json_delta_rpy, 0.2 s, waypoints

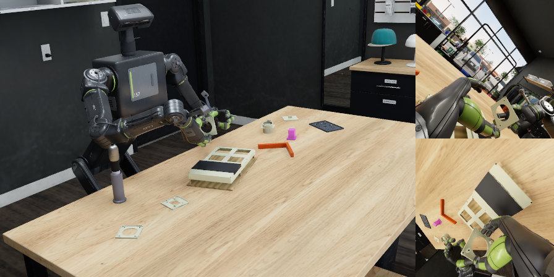R 515 -85 182, -34 93 -10, 24 -2 -97, 53, tips 15 12 124, 24 79 125, 6 81 125, -10 43 56, -22 42 51. L 481 19 179, 35 -93 2, -91 -35 -21, 90, tips 15 6 125, 24 -100 125, 6 -99 125, -10 -40 66, -21 -39 60. Base. Camera 1663 -1383 731, -62 71 -32, 76 64 -6

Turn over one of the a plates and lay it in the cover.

{"right": {"position": {"x": -5.7, "y": 31.4, "z": -1.6}, "rotation": {"roll": 3.3, "pitch": 1.1, "yaw": 0.0}, "grip": 0.40, "thumb": {"thumb_x": 1.1, "thumb_y": 9.7, "thumb_z": -1.0}, "index": {"index_x": -0.5, "index_y": -3.5, "index_z": 0.3}, "middle": {"middle_x": -0.2, "middle_y": -5.4, "middle_z": -1.1}, "ring": {"ring_x": 0.4, "ring_y": -1.3, "ring_z": 1.2}, "little": {"little_x": 0.7, "little_y": -1.1, "little_z": 1.3}}, "left": {"position": {"x": 0.2, "y": -0.5, "z": 0.4}, "grip": 0.92, "thumb": {"thumb_x": 0.1, "thumb_y": -1.0, "thumb_z": 0.1}, "index": {"index_x": -0.9, "index_y": 0.0, "index_z": 0.0}, "middle": {"middle_x": 0.0, "middle_y": 0.2, "middle_z": 0.0}, "ring": {"ring_x": 0.0, "ring_y": -0.2, "ring_z": -0.1}, "little": {"little_x": -0.1, "little_y": 0.6, "little_z": 0.5}}, "base": {"forward": 0.1, "left": 0.2, "turn_left": 0.0}}
